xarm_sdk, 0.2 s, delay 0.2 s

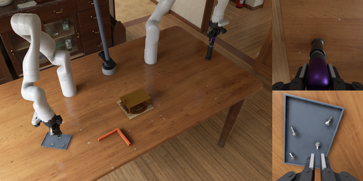R 387 -515 55, 8 15 -98, -87 49 0, 9. L 269 729 182, 0 0 -100, 0 -100 0, 34. Camera 1343 -610 1194, -61 39 -69, 53 85 0
right.set_servo_cartesian([387.2, -515.3, 55.0, 179.9, 10.1, -119.2])
right.set_gripper_position(86)
left.set_servo_cartesian([269.1, 728.8, 181.7, -179.8, -0.1, 0.0])
left.set_gripper_position(337)

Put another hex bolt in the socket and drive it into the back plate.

right.set_servo_cartesian([387.1, -513.6, 32.0, 180.0, 10.1, -119.1])
right.set_gripper_position(93)
left.set_servo_cartesian([268.8, 728.3, 182.2, -180.1, 0.1, 0.0])
left.set_gripper_position(0)
